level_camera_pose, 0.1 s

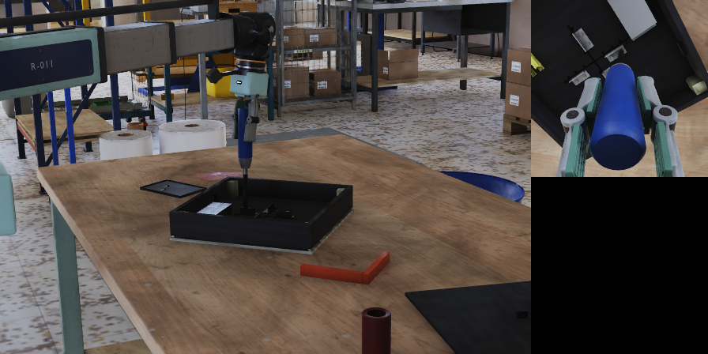R -56 383 1892, -12 99 -12, -60 2 80, 31. Base. Camera 583, -1 25 97, 100 2 0
R486596723488599488440502580031 B500500500

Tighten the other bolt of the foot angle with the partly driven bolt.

R485596722489599491440501580022
